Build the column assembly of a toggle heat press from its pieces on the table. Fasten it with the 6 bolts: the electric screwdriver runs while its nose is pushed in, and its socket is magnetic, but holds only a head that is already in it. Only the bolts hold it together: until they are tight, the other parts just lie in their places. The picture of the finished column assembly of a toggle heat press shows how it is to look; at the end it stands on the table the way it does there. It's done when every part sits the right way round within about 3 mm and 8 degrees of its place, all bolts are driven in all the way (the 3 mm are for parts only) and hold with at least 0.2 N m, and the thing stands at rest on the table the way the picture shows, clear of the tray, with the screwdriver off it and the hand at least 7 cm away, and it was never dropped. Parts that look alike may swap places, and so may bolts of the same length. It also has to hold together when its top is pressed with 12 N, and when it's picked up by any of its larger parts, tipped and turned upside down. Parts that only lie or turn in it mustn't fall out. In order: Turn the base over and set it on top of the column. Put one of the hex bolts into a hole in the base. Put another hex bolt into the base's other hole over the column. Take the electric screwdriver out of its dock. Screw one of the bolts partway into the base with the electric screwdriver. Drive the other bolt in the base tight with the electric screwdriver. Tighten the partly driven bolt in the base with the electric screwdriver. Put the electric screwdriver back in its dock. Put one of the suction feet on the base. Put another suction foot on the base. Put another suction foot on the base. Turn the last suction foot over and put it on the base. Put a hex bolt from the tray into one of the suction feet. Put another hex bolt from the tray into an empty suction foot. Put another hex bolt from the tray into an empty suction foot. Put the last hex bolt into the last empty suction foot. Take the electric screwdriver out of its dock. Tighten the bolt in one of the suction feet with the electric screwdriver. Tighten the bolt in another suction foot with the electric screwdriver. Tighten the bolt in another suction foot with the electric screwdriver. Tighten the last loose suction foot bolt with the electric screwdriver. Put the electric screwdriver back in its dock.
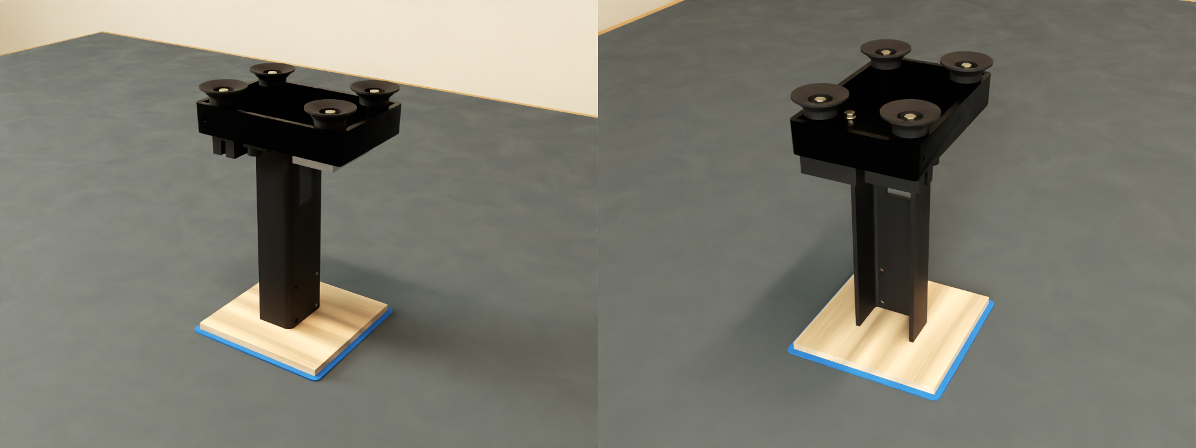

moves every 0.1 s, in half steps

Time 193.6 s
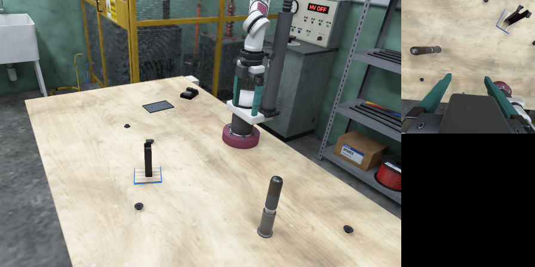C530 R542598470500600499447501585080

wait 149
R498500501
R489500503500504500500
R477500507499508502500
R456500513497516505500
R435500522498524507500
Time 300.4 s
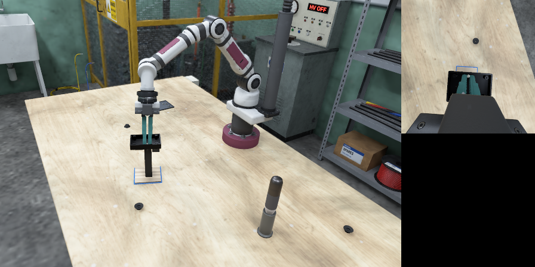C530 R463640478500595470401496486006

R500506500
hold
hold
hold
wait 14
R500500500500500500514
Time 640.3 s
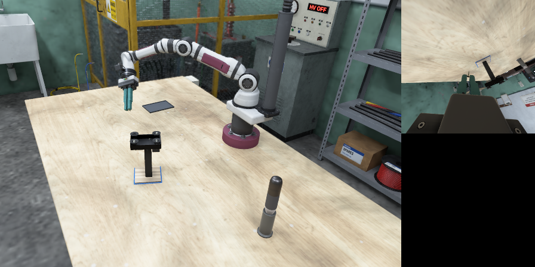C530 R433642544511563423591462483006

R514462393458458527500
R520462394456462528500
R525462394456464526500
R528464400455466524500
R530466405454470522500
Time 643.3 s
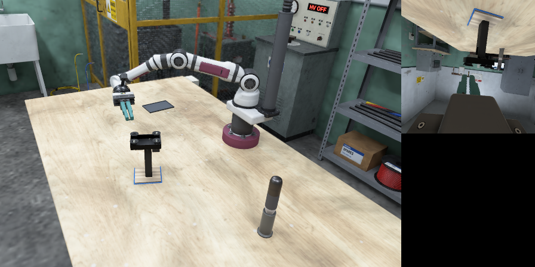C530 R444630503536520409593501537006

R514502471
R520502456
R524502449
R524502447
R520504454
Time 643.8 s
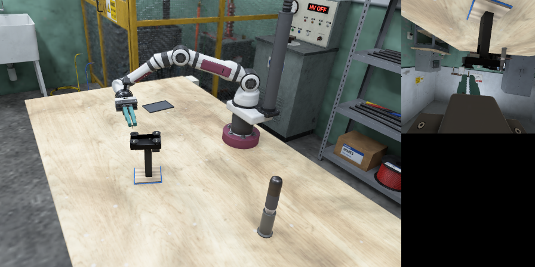C530 R449630491536520409593501537006

R515506466
R509510481
R503512491
R501510498
hold
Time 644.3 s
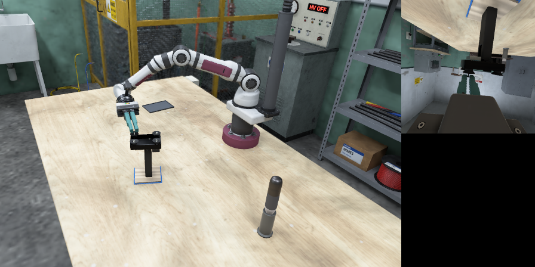C530 R452633486536520409593501537006

hold
hold
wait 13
R498502501498500499500
R498504501497500497500
R498504501497500497500
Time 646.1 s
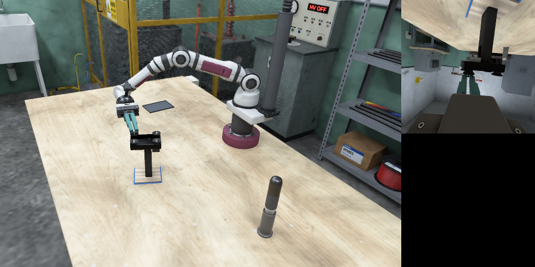C530 R451633486536518408593501537006

R500504500
hold
hold
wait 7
R500500500500500500504
hold
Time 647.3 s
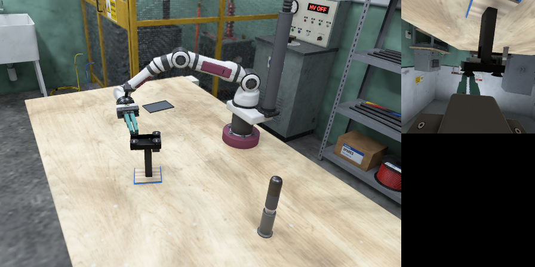C530 R451634486536517408593500537006

hold
hold
hold
hold
hold
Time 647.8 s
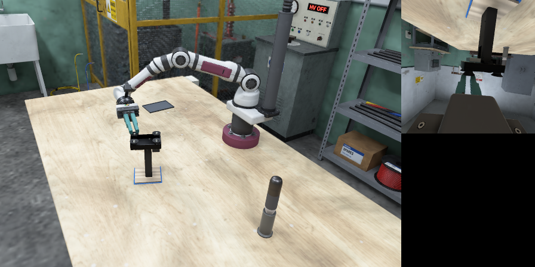C530 R451634486536517408593500537010

hold
hold
hold
hold
hold
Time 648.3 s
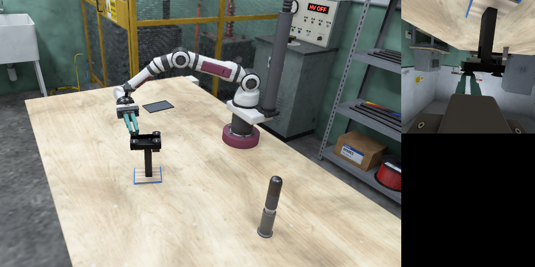C530 R451634486536517408593500537010

hold
hold
hold
hold
hold
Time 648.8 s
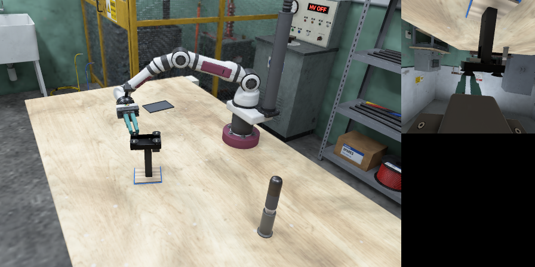C530 R451634486536517408593500537010

hold
hold
hold
hold
hold
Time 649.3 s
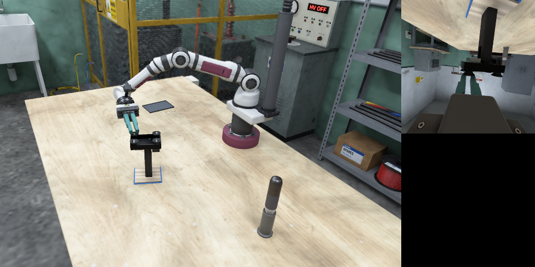C530 R451634486536517408593500537010

hold
hold
hold
hold
hold
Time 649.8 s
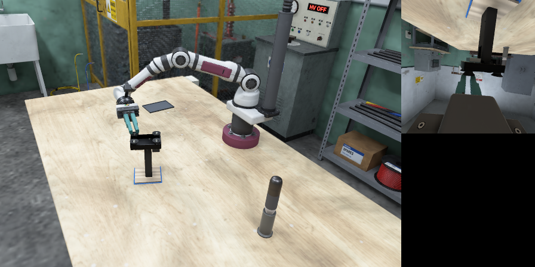C530 R451634486536517408593500537010

hold
hold
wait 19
R499486504
R498468509501500502500
R508468498502492508500
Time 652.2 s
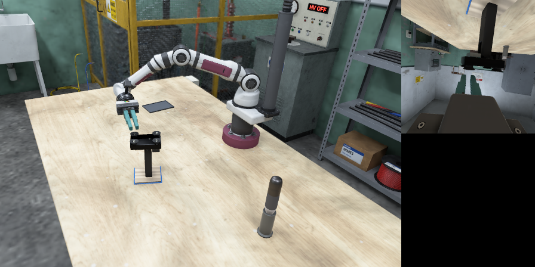C530 R451629487536518409593501537010

R523480479507484515540
R543486456510474526540
R563488437510464534540
R575486429510456541540
R581486430511450545540
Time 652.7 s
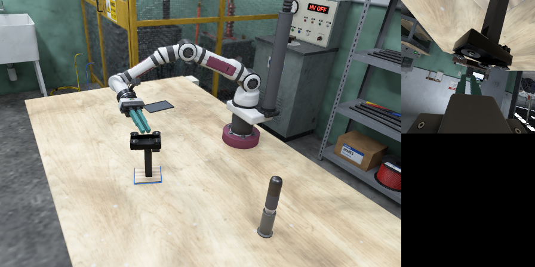C530 R466626473553539425574521564010

R585484435509448545540
R590484439507448544540
R592484445504448543534
R591486450503446543500
R592484453500446542500
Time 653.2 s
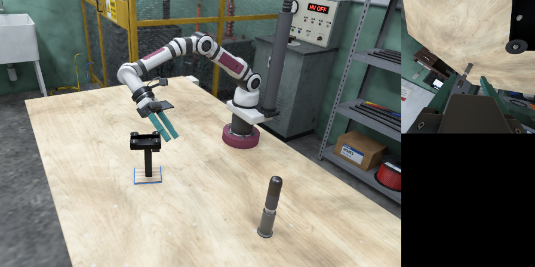C530 R490622458561566456523538590060

R594482457498444540500
R593482462498444540500
R595482467497442539500
R594482472496442537500
R594482474494442537500
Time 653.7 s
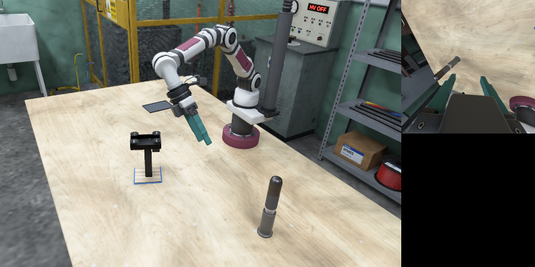C530 R512618449550585481468538586060

R594484472494440535500
R593488468493440533500
R588492461491442532500
R586496451488442531500
R585500443486444529500
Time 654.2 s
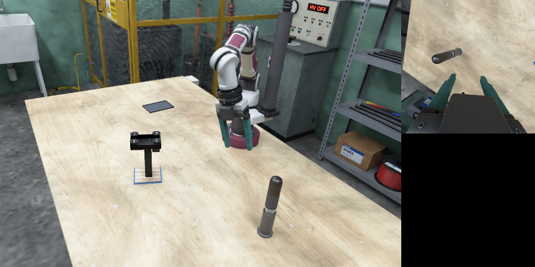C530 R539615438523597496415522547060

R586502439483444528500
R583502437483446528500
R580500438483450526500
R567500446485460519500
R552502459488470514500
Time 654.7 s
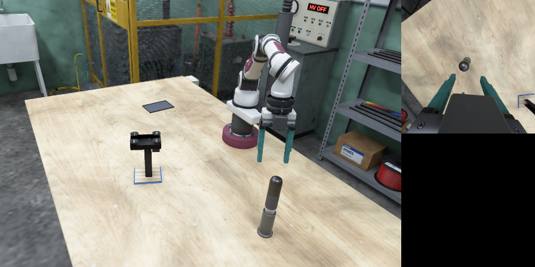C530 R559615423503599489400504504060

R530510474490482509500
R512516486
R505514494498498501500
hold
hold
hold
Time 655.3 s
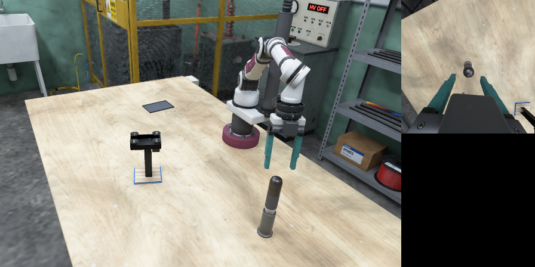C530 R562617420501599486400500497060

hold
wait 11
R499504498
R498518494
R499534490
R499546490
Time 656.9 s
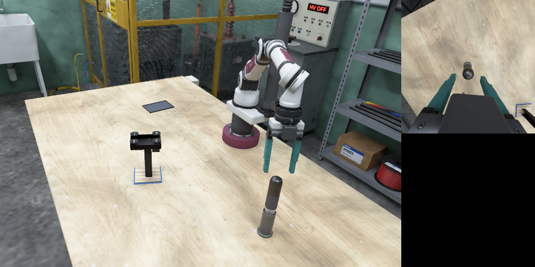C530 R562620419501599486400500497060

R500556494
R499568496
R499574498
R500578500
R501574502
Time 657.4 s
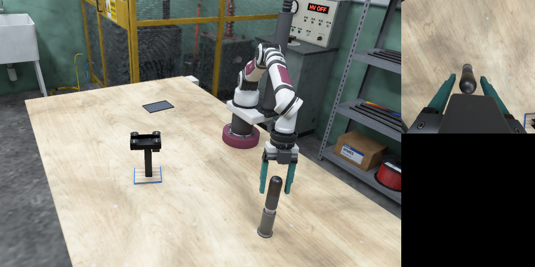C530 R562637418501599486400500498060

R500558500
R500538500
R500520500
hold
hold
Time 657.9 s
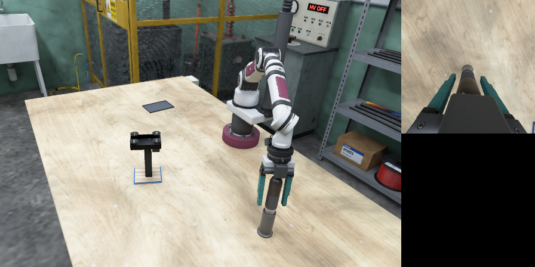C530 R562649418501599486400500498060

hold
R500498500500500500460
R500500500500500500460
R500500500500500500460
R500500500500500500460
R500500500500500500463
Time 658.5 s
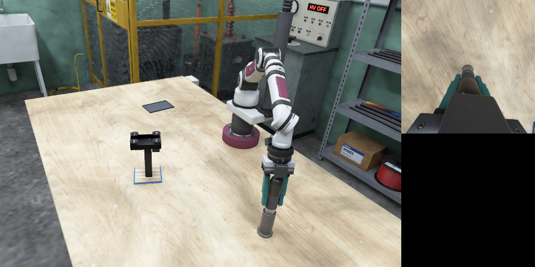C530 R562648418501599486400501498036

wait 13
R498496501
R498484501
R498464501
R500438500
R502422499
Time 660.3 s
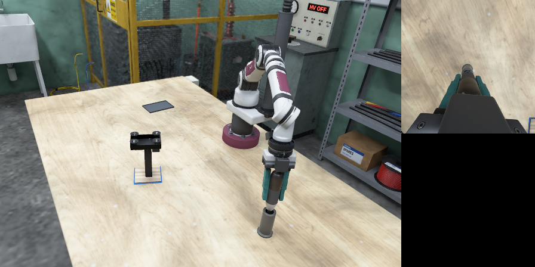C530 R562644418501599486400500498036

R501414498
R498416501
R486422508
R472430517
R457442525
